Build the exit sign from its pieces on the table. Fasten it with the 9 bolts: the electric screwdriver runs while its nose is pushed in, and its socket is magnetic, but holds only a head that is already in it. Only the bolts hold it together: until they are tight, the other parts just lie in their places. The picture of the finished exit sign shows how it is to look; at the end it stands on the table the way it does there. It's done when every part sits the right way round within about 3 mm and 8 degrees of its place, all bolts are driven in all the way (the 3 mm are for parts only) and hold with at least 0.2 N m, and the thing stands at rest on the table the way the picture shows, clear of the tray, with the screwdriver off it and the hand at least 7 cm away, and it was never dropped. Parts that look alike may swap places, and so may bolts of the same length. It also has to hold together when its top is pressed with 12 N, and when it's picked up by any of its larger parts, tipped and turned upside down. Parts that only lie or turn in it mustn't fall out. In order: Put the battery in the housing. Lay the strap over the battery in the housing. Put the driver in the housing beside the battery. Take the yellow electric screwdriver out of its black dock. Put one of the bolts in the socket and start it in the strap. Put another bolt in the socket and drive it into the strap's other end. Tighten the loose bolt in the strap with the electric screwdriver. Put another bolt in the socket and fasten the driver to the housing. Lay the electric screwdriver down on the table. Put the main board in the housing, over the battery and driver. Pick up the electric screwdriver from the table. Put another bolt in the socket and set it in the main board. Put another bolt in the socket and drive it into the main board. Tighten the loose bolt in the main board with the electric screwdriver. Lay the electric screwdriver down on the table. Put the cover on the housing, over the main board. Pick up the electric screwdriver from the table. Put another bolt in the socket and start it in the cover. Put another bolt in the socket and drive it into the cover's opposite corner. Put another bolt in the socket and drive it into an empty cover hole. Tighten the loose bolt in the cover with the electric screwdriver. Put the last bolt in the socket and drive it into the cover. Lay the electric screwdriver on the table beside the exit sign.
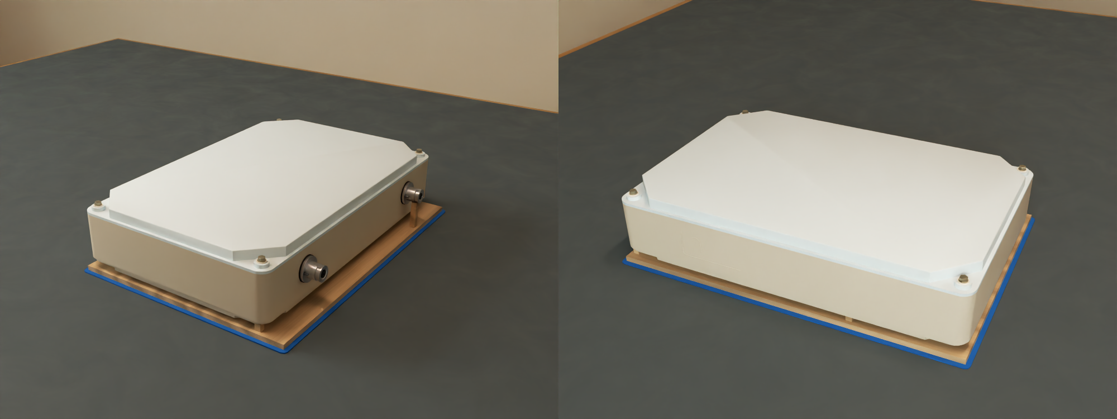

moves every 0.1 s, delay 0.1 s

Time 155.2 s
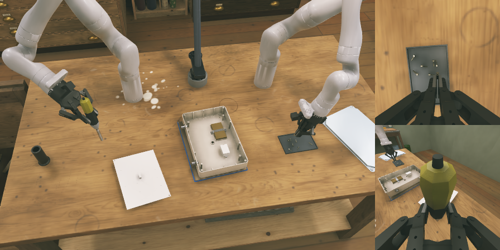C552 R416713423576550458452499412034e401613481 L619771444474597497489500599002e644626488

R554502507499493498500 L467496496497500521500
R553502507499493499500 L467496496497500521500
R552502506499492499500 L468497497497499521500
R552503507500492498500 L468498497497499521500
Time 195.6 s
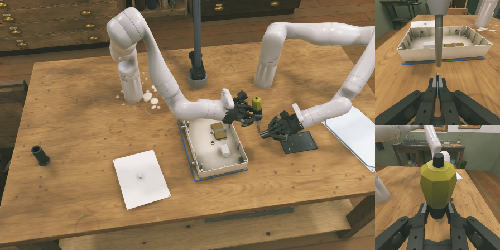C552 R567728438591536520523498403034e457634441 L582766439412546488486500599002e690677495

L523495502509496493500
L523498502512494490500
L520501501514493489500
L517502501514492489500
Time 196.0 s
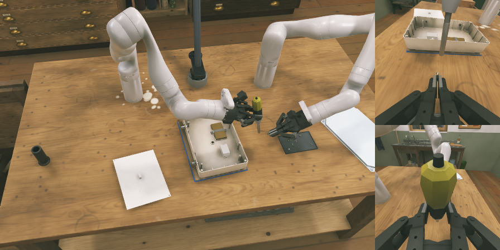C552 R567728438591536520523498403034e457634441 L592765440419557489478488597002e685663497

L515503501513491488500
L515503502513491488500
L515503501512491488500
L517502501512490488500
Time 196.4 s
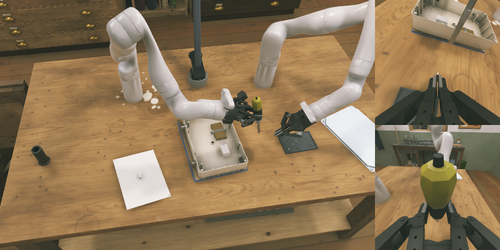C552 R567728438591536520523498403034e457634441 L599767441431571492463474589002e672647493

L517501502511489488500
L517501502511489488500
L516502501510489488500
L516501500510489487500
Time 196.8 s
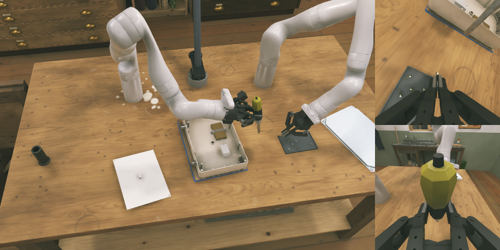C552 R567728438591536520523498403034e457634441 L606767442445583494445469577002e658635490

L516502500509488487500
L517502499508488487500
L516502500508487487500
L516501500508487487500
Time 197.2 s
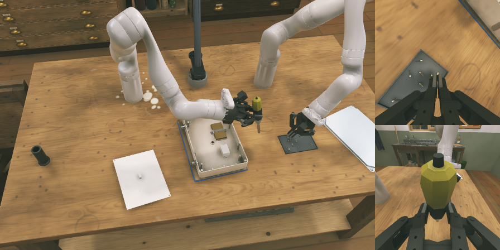C552 R567728438591536520523498403034e457634441 L614768442461592497426471561002e644627487

L516502501507487486500
L516502501506487486500
L515502501505487486500
L515502501505487486500
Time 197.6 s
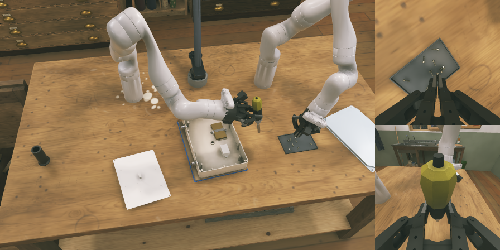C552 R567728438591536520523498403034e457634441 L621769442480598500411482543002e629622483

L516504501504486486500
L515507501503487488500
L511513501502492491500
L506515501502496494500
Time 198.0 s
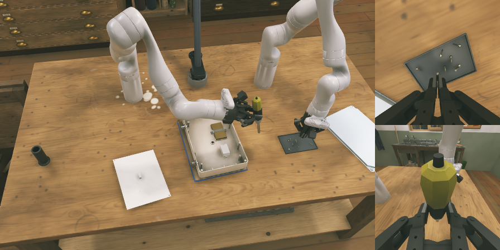C552 R567728438591536520523498403034e457634441 L628771443497600503403496524002e615621478

L502512502
L501507501
L499505501
L499503501
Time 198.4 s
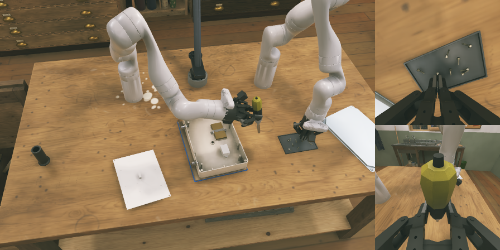C552 R567728438591536520523498403034e457634441 L629775443501600504402500522002e612624473

hold
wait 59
L499502501500500500514
L499502501500500500507
hold
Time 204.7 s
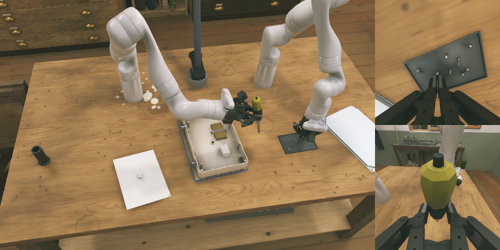C552 R567728438591536520523498403034e457634441 L629775443501600504402500522002e612624473

hold
L500499500
L500492499
L501485498
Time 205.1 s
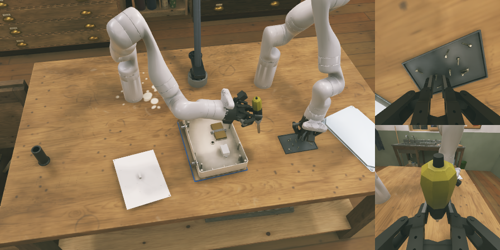C552 R567728438591536520523498403034e457634441 L628776443501600504402500522012e612624473

L501482499
L500487501
L500497500
L500506500
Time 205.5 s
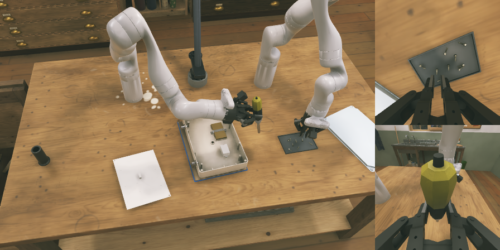C552 R567728438591536520523498403034e457634441 L629769443501600504402500522013e611621478

L500507500
hold
hold
hold
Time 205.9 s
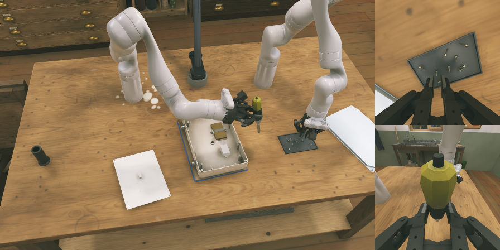C552 R567728438591536520523498403034e457634441 L629771443501600504402500522013e611622476

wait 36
L500501501500500500497
L502504502500503500500
L503508504500506500500
L503510504500505500506
L502510503500503500500
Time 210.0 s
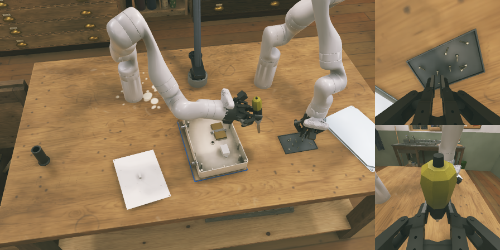C552 R567728438591536520523498403034e457634441 L629773444501600504403500526010e613623475

L500507501
L499505500500501500500
hold
L499501499
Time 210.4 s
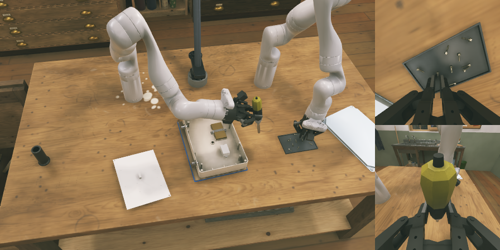C552 R567728438591536520523498403034e457634441 L629776444501600504404500529009e614624473

hold
L500500499500500500491
hold
hold
